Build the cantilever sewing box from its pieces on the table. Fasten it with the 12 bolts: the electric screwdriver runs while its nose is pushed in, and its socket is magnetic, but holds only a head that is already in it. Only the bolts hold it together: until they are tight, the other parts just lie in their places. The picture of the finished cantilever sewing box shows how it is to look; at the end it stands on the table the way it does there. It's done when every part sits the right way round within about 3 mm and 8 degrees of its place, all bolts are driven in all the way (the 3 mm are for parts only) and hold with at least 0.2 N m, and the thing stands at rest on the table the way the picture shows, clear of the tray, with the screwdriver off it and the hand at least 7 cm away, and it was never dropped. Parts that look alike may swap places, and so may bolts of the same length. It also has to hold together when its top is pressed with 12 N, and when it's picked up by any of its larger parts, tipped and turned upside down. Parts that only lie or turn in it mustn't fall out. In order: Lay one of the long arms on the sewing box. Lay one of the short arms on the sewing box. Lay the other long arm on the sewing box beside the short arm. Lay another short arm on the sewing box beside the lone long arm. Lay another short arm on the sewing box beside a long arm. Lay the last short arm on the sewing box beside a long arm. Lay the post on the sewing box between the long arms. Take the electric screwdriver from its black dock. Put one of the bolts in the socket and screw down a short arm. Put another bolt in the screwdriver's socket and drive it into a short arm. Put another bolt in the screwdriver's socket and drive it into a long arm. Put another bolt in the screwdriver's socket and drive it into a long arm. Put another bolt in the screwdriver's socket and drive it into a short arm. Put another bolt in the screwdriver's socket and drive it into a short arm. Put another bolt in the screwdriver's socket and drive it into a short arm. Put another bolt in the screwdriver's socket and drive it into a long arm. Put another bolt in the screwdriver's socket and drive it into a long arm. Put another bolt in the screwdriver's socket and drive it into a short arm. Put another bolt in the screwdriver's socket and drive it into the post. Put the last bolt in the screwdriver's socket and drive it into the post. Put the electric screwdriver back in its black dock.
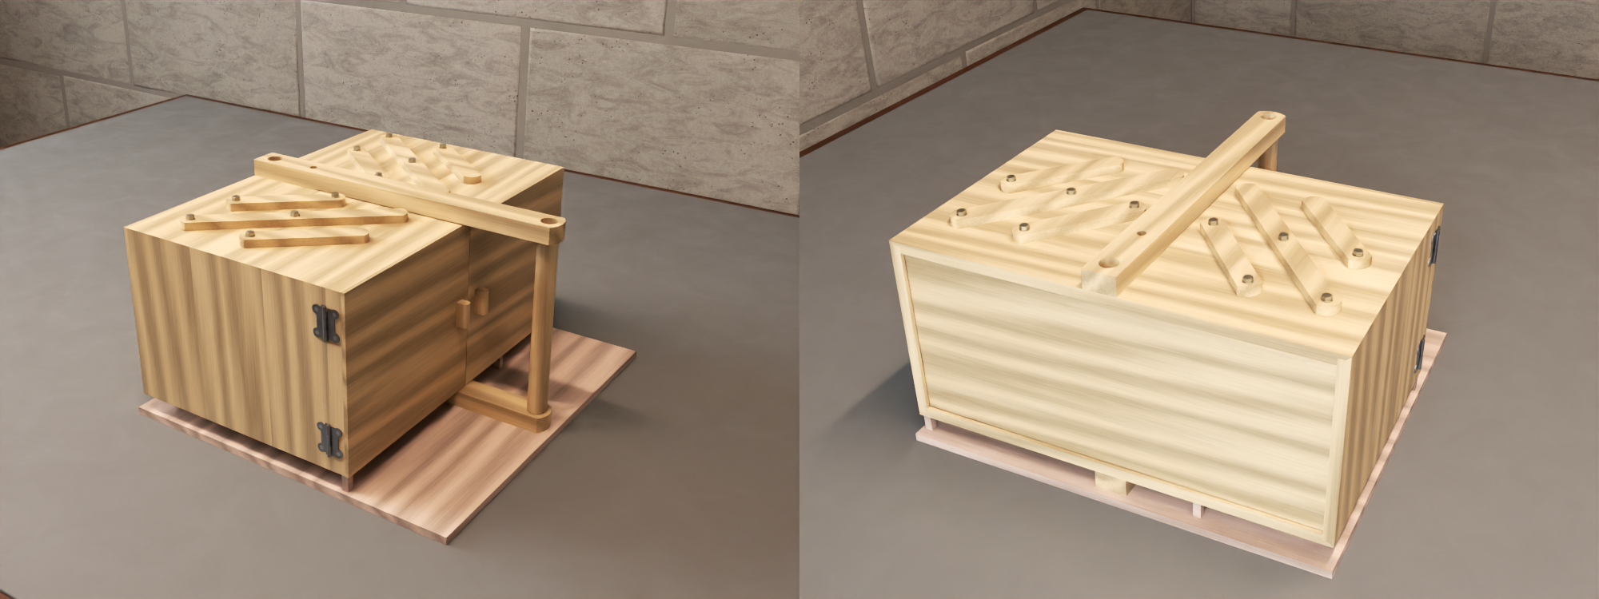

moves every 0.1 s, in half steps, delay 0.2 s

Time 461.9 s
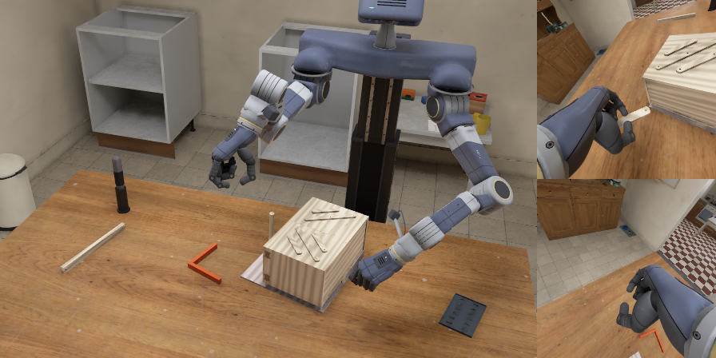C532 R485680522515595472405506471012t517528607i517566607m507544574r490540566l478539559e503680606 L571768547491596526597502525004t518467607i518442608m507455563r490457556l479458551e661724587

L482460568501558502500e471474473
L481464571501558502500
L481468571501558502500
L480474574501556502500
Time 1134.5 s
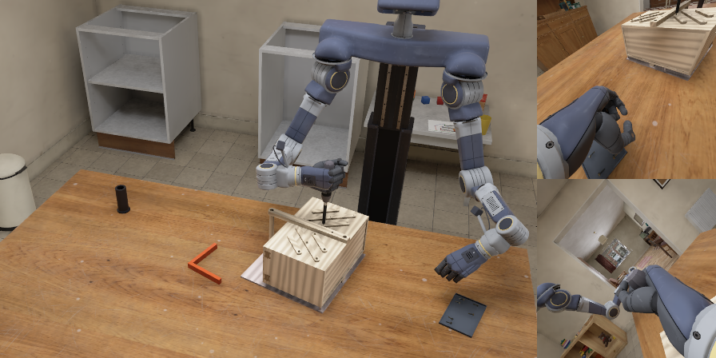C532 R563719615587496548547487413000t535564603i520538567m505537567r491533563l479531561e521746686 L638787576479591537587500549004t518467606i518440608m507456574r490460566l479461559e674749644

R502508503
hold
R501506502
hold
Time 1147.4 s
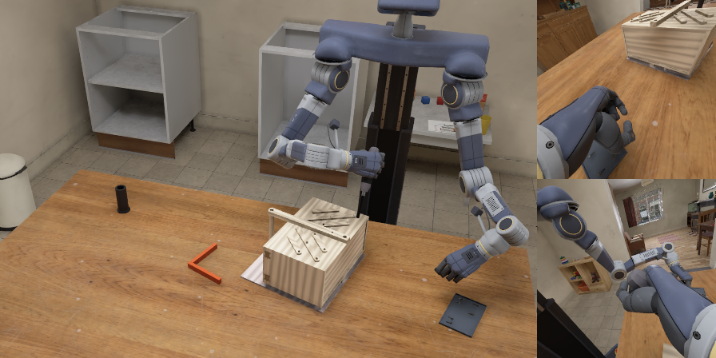C532 R592729636545558568589478460000t535564603i520538567m505537567r491533563l478531561e519741672 L638787576479591537587500549004t518467606i518440608m507456574r490460566l479461559e674749644

R516564535469464511500
R512568532471464510500e504498491
R506572531472464507500
R505574529471462505500
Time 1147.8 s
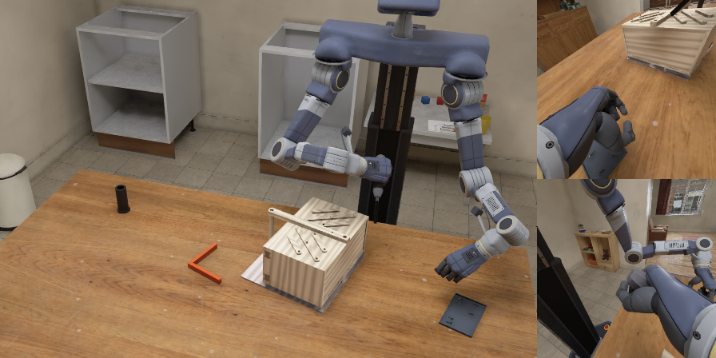C532 R595742643524574563597480487000t535564603i520538567m505537567r491533563l478531561e521742671 L638787576479591537587500549004t518467606i518440608m507456574r490460566l479461559e674749644

R504578528471460505500
R503582526472460504500e505500497
R500582523473460502500
R498580520475462501500
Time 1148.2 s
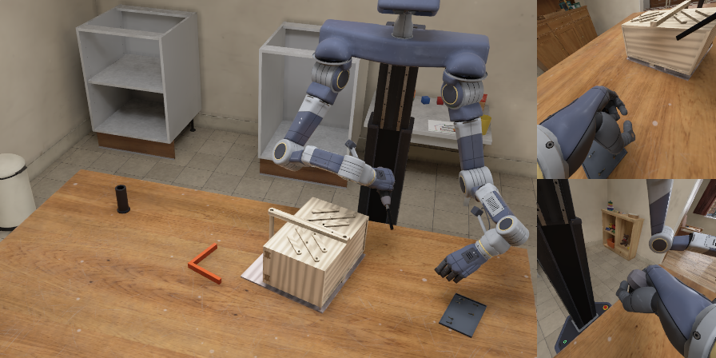C532 R596763649501588548596486524000t535564603i520538567m505537567r491533563l478531561e523742670 L638787576479591537587500549004t518467606i518440608m507456574r490460566l479461559e674749644

R498570517478466501500
R499556514482472501500m501507493r499510491
R499540510487480501500
R500524507492488498500
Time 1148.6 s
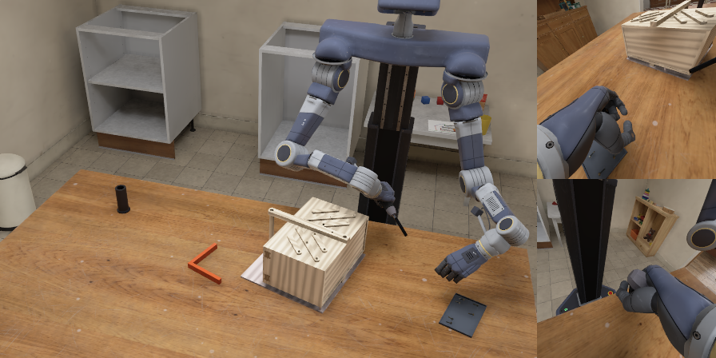C532 R595781652488594531586493551000t535564603i520538567m505537567r491533563l478531561e525743670 L638787576479591537587500549004t518467606i518440608m507456574r490460566l479461559e674749644

R500510504495494499500
R499502503m500507493
Ri501507492
Rm499507493
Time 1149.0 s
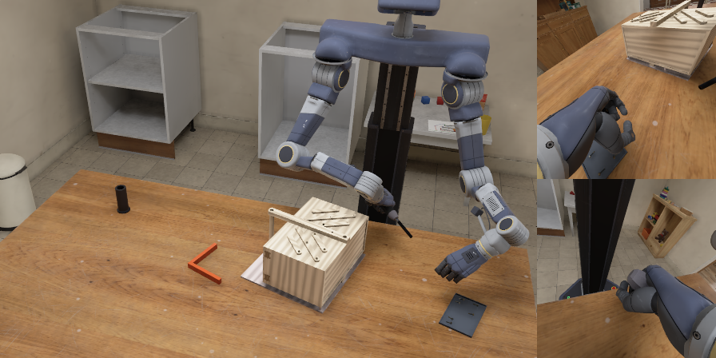C532 R595786653486596526581496559000t535564603i520538567m506537567r491533563l478531561e526743670 L638787576479591537587500549004t518467606i518440608m507456574r490460566l479461559e674749644

R499496503499500498500
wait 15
Rr498510490
hold
hold
hold
hold
Rr499510490
Rm500507492
hold
hold
hold
hold
hold
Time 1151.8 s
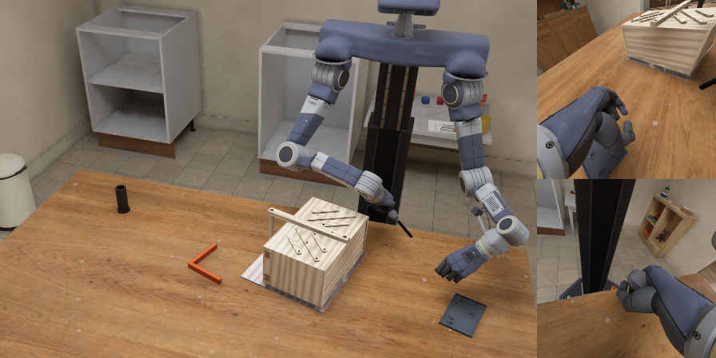C532 R595786653486596526581496559000t535564603i520538567m506537567r491533563l478531560e526744670 L638787576479591537587500549004t518467606i518440608m507456574r490460566l479461559e674749644

hold
hold
Rm500507493
hold
hold
hold
hold
hold
hold
hold
hold
hold
hold
hold
hold
hold
Rr499510490
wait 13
Ri500507492
Rl499510485
hold
hold
hold
hold
hold
Ri501507492
hold
hold
Rl500511486
hold
hold
hold
hold
Rr499510491
hold
hold
hold
hold
hold
hold
hold
hold
hold
Rl499510487
hold
hold
hold
hold
hold
hold
hold
hold
hold
Rm499507493
Ri501507492
hold
hold
Rr498510490l499510486
hold
hold
hold
Rm500507493
Rr499510490
hold
hold
hold
hold
Rm500507493
hold
hold
Rl500510486
hold
hold
hold
Rr499510490
Rm501507493
hold
hold
Ri501507493
